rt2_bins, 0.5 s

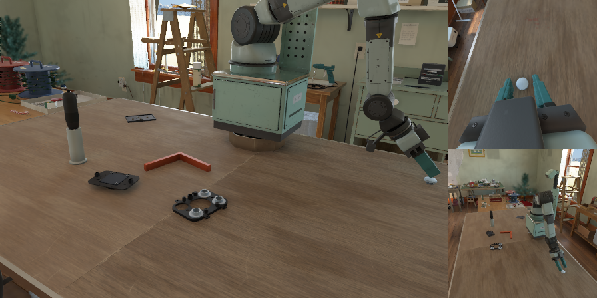R 22 524 46, -17 68 -71, 97 25 0, 43. Camera 1023 478 414, -80 -48 -37, -52 85 3

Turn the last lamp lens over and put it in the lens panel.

0 126 131 123 129 128 130 138
